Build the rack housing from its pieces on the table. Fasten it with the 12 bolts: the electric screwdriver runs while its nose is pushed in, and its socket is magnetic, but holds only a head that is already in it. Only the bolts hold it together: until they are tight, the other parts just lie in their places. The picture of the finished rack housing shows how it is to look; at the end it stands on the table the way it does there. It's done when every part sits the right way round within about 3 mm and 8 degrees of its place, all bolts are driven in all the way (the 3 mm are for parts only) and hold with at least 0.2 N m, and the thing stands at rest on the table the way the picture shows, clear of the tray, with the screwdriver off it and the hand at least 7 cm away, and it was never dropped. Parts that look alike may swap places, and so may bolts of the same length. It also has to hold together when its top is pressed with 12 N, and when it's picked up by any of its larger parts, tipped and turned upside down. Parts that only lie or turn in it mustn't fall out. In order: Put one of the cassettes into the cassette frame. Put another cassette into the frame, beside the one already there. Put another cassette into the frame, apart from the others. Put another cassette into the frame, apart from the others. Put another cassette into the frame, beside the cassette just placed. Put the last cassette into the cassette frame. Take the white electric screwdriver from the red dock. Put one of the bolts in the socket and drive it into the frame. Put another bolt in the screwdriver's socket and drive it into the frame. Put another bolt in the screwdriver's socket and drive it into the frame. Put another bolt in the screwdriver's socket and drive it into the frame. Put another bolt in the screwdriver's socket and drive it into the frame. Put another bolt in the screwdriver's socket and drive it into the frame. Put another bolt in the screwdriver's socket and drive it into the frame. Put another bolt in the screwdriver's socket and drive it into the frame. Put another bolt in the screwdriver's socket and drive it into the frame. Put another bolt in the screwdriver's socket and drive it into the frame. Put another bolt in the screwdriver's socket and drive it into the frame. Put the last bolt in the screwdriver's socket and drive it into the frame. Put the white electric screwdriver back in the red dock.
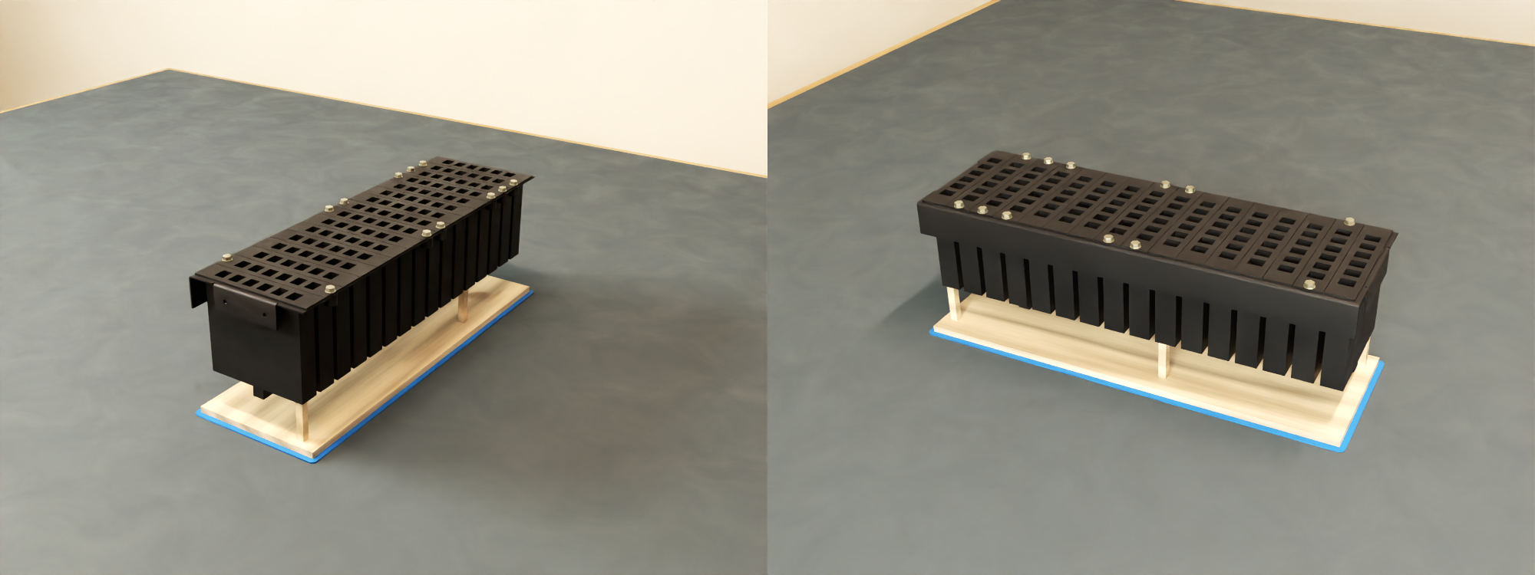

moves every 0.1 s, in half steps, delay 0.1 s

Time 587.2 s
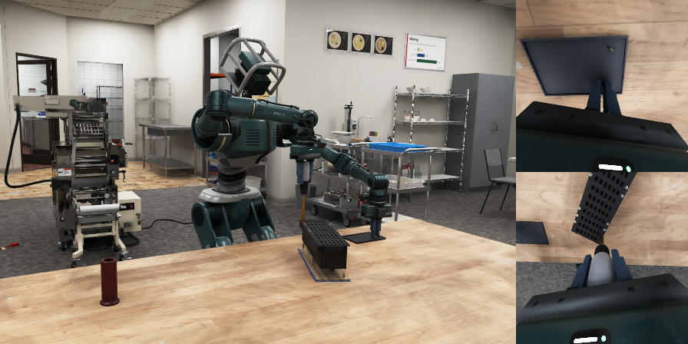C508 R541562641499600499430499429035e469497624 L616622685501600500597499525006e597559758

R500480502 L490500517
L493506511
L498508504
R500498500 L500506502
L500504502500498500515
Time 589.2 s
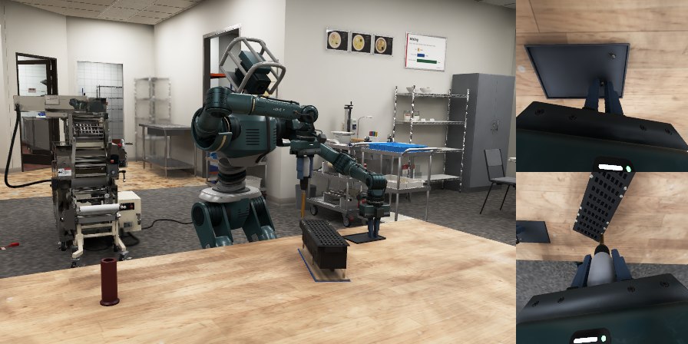C508 R541559641499600499430499429035e468495624 L615622686501600500596499527011e597559759

hold
L500500498
hold
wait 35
L500502500
L500504500498498502500
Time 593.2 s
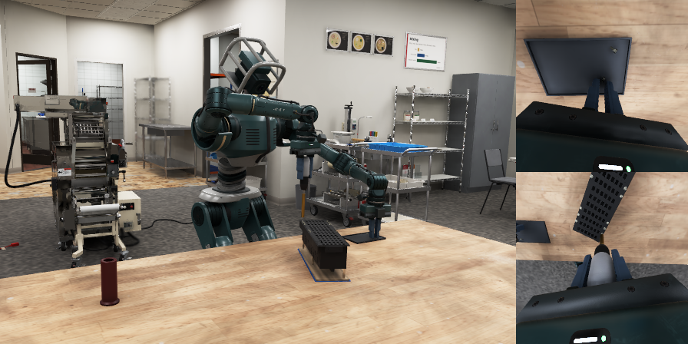C508 R541559641499600499430499429035e468495624 L615622685501600500596499527011e597559758

hold
L500502502
hold
L500502500
L500502500500500500497
hold
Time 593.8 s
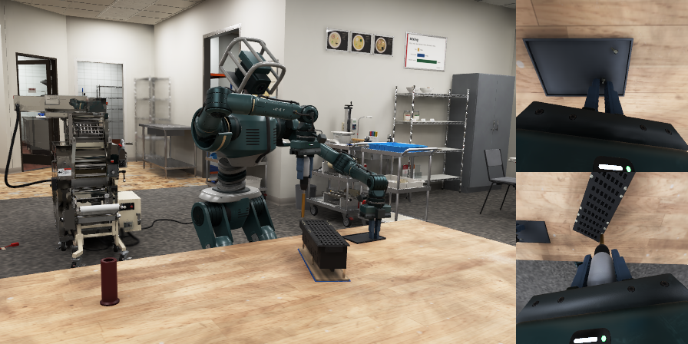C508 R541559641499600499430499429035e468495624 L615623685500600499596500528011e596559758

L498500500500500500497
hold
hold
hold
hold
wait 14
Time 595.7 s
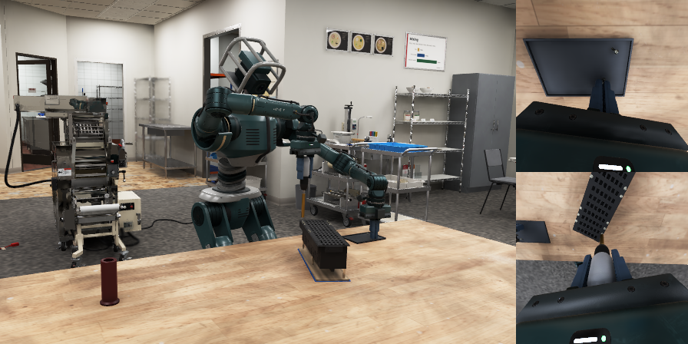C508 R541559641499600499430499429035e468495624 L615623685500600499596500528002e596559758

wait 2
R502498500
R512496504 L500496500
R527492508 L500490500500496500500
R551486513 L497480496500478500500
R574480518 L489474489502458500500
R590476524 L482474480502436500500
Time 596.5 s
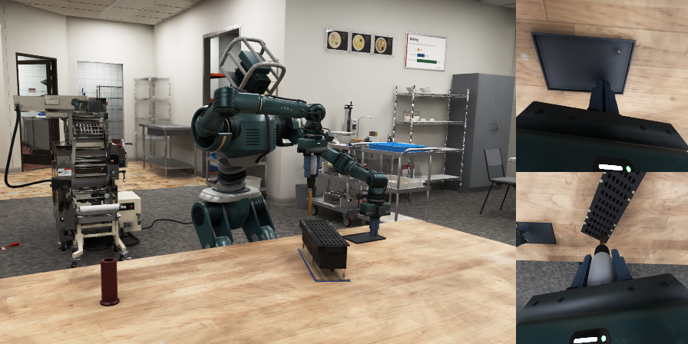C508 R547557643499600499430499429035e475495626 L615620685501600499594500534002e597559758

R595476526e589494546 L475476475502416502500
R597474527 L471476474503408504500
R595474526 L471476474505406507500
R592478524 L469476472504408513500e488502470
R588482521 L466474469504410519500
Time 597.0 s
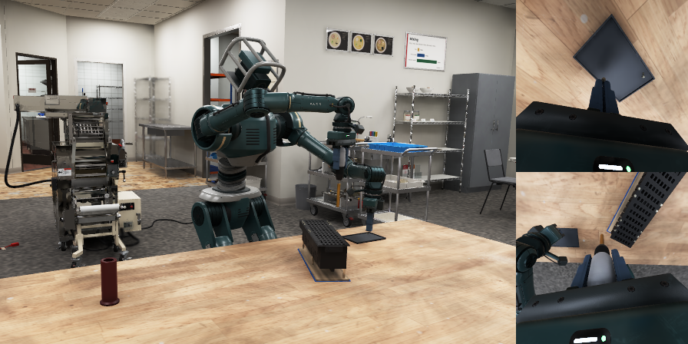C508 R575550651498600500430499429035e499495640 L608613677495600502536500593002e593560751

R566494517 L464472469502414529500
R541508511 L462474467497420536500
R522516503 L462474465490428543500
R508516501 L464474463484438546500
R500510500 L466472465475448549500
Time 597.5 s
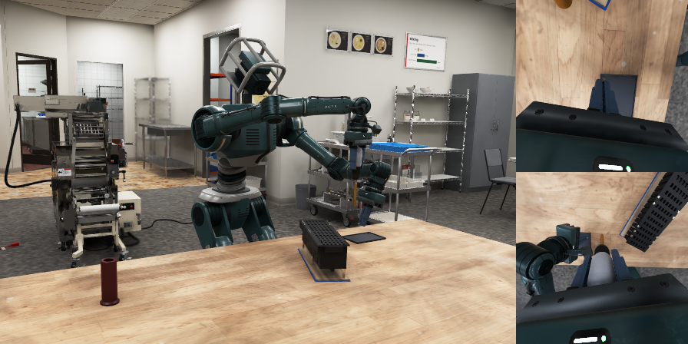C508 R589552654499600499430499429035e514500654 L598605668466593485462501592002e589563746

R498504500 L468470466467454552500
R500502500 L474472468463462552500
L476472469459470551500
L478470471455478549500e463542523
L481470475454484544500
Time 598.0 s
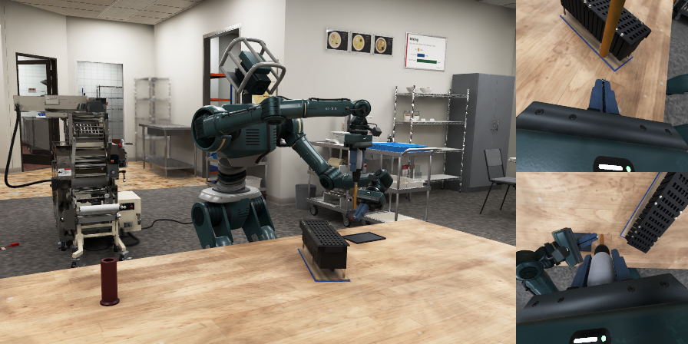C508 R589553654499600499430499429035e514501654 L591598659441556442430500572002e582575753

L484476480459488537500
L490484487470492526500
L493492491484496514500
L495498495493498505500
L496500498
